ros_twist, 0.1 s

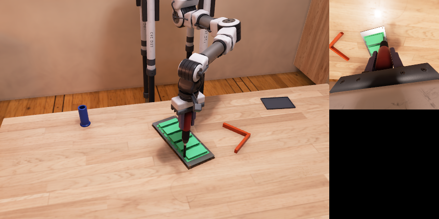R 856 -148 191, -1 0 -100, 30 -95 0, 35. Base. Camera 1693 -405 894, -79 17 -59, 20 98 0

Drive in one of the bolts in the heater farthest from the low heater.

twist: {linear: {x: 0.004, y: 0.011, z: -0.011}, angular: {x: 0.00, y: 0.00, z: 0.00}}
gripper: {position: 0.000}
cmd_vel: {linear: {x: 0.000, y: 0.000}, angular: {z: 0.00}}
